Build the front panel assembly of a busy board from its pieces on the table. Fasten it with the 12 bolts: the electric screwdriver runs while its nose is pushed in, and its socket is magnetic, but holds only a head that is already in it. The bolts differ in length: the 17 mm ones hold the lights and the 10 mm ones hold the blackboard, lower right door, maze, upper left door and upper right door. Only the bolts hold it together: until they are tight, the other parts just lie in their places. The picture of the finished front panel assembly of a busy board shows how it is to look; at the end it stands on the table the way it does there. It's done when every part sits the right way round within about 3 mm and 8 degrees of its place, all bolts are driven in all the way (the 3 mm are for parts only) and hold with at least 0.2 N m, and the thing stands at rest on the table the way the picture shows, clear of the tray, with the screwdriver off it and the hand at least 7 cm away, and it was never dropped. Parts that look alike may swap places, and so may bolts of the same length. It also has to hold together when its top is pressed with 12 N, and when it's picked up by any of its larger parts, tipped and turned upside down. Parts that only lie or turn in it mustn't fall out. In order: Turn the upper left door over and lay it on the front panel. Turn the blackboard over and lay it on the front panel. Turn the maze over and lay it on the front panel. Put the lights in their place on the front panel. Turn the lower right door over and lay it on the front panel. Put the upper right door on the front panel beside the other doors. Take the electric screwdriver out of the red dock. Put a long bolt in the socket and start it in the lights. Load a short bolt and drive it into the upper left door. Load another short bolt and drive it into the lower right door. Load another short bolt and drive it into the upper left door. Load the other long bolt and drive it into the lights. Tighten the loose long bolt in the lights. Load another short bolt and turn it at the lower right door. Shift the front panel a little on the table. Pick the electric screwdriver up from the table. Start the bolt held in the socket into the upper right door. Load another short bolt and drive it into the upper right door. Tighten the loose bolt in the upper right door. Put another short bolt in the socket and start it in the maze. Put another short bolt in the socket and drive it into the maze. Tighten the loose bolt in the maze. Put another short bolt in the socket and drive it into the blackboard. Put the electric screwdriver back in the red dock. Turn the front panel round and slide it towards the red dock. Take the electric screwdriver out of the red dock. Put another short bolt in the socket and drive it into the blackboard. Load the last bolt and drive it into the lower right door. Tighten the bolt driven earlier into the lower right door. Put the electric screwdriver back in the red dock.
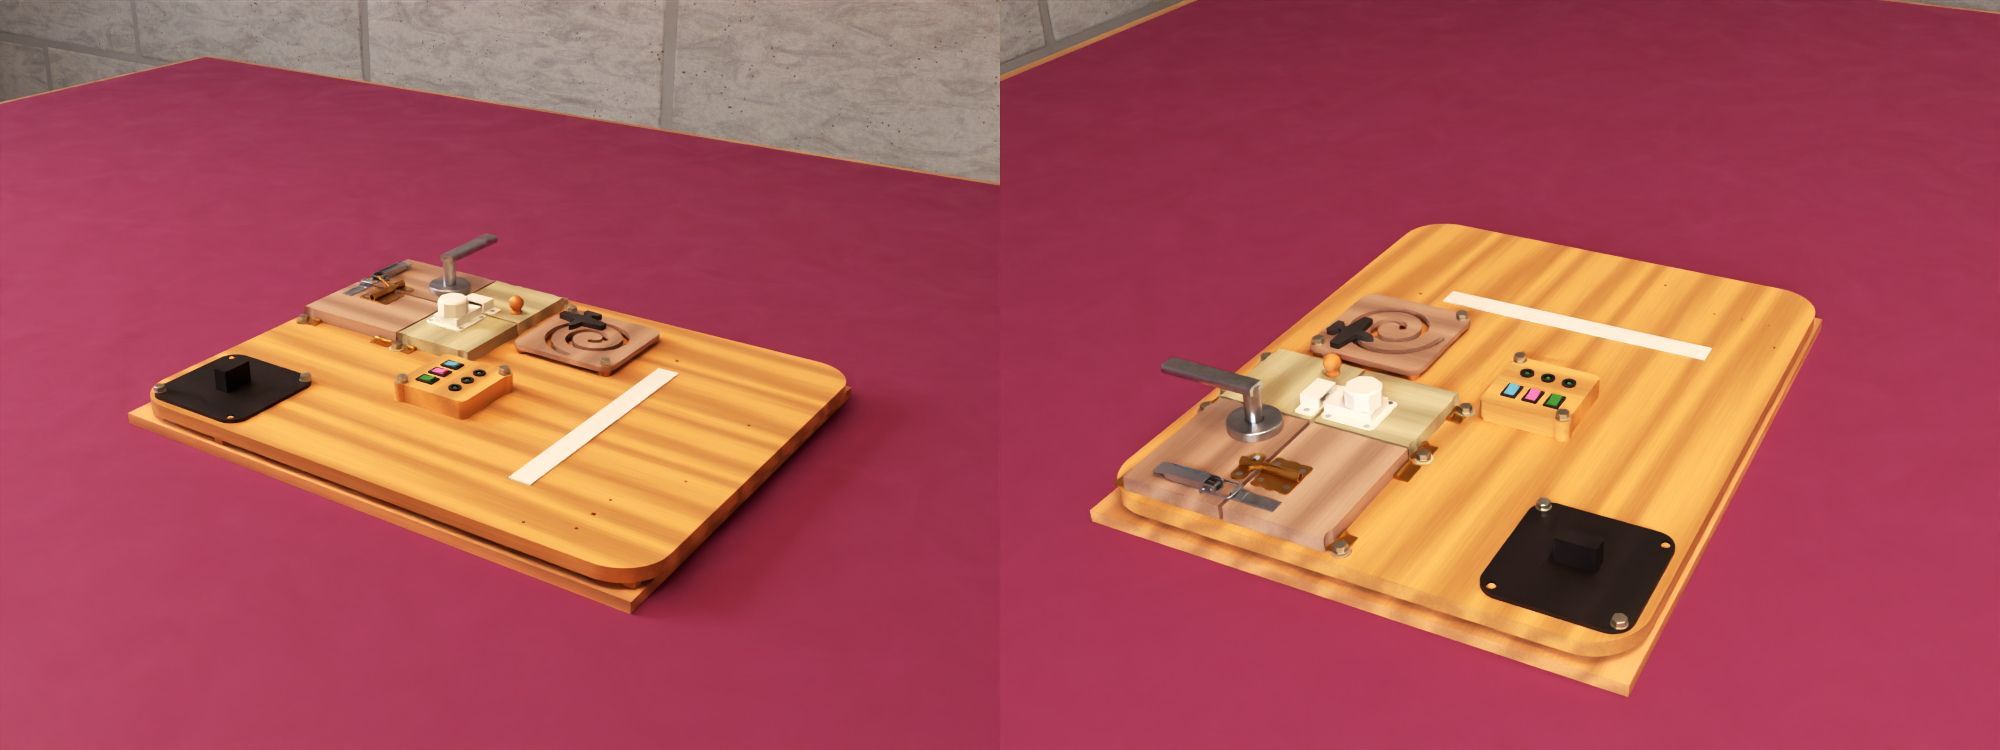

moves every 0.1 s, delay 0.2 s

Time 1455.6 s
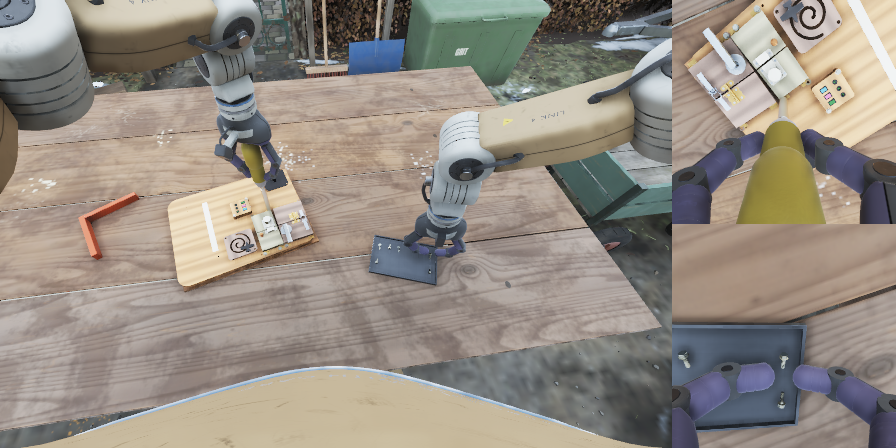C557 R552643320512599497597488479012t500485630i500514631e579536304 L458609351497600498402497519022t500519645i500480646e436526305 E500557

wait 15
R500500499500501500500
R500502498
R499503498500501500500
R499504498
R500503499
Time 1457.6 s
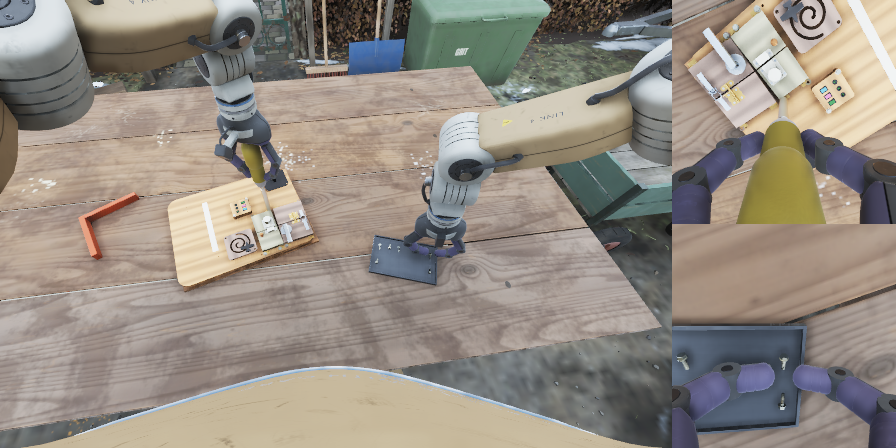C557 R552644320512599497597488478012t500485630i500514631e579537304 L458609351497600498402497519022t500519645i500480646e436526305 E500557

R500502499
R500502499
R500501499e501508499
R500501499
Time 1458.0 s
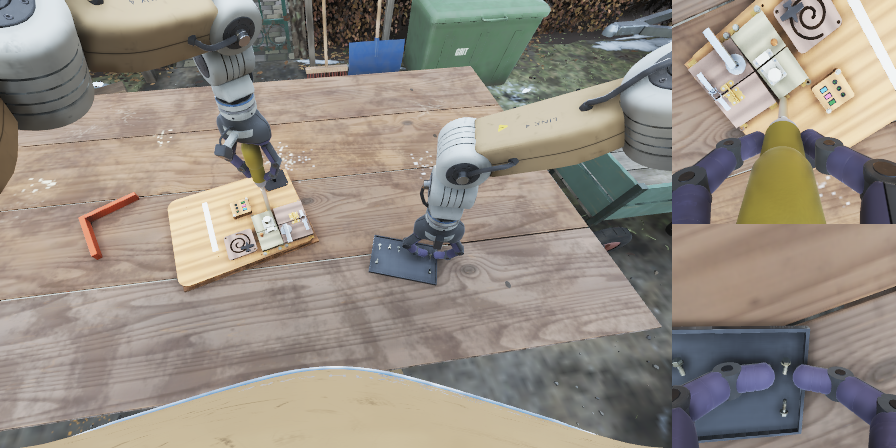C557 R552646320512599496597488477012t500485630i500514631e578539304 L458609351497600498402497519022t500519645i500480646e436526305 E500557

R500501499
R500502498
R500498499
hold
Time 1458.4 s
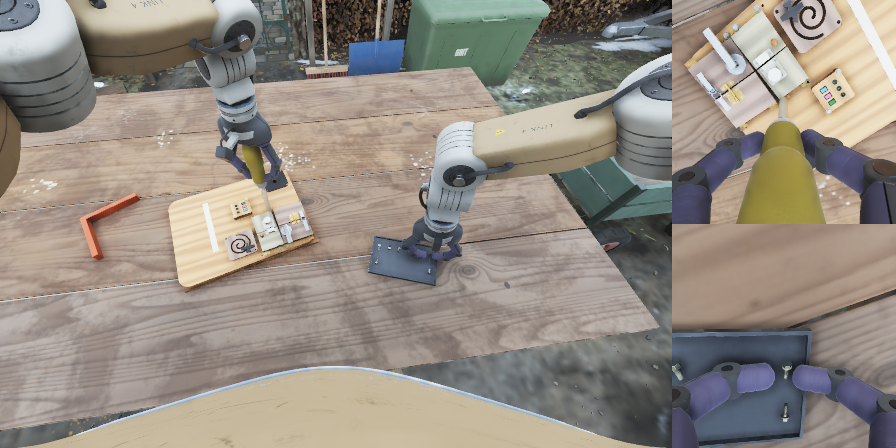C557 R552647320511599496597488477011t500485630i500513630e579541304 L458610351497600498402497519022t500519645i500480646e436527305 E500557

hold
R500499498
L499498497
hold
hold
